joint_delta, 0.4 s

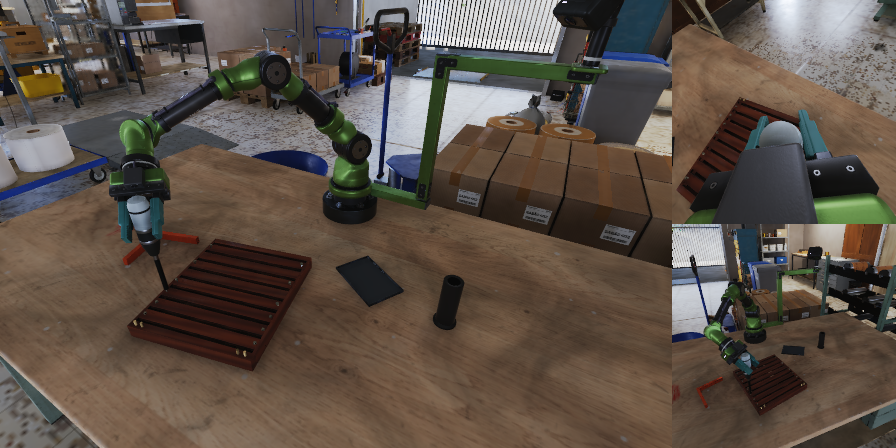R joints 29 41 -2 73 40 77 -124, 575 -130 204, 57 58 -58, 71 -71 0, 41. Camera 871 459 586, -72 -42 -54, -51 86 1

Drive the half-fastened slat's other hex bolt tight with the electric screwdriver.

R501504501500502499498490
